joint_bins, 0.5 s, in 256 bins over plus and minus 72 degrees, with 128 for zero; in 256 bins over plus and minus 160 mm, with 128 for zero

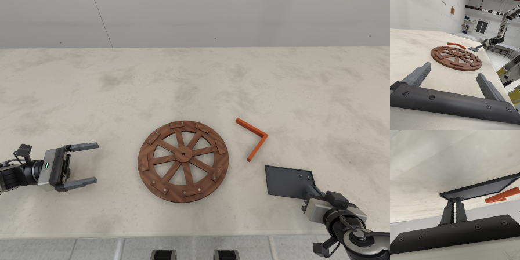R joints 44 77 -121 127 -36 -68 -52, 283 -347 25, 74 -17 -65, 23 97 0, 6. L joints 14 63 -55 66 -8 76 -134, 355 308 65, 27 -96 -11, -96 -27 0, 109. Torso joints 440. Base. Head 0 53. Camera 114 0 545, 60 0 -80, 0 -100 0

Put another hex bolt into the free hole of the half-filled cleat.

154 125 144 144 212 136 88 0 128 128 128 128 128 128 128 252 128 128 128 128 128 128
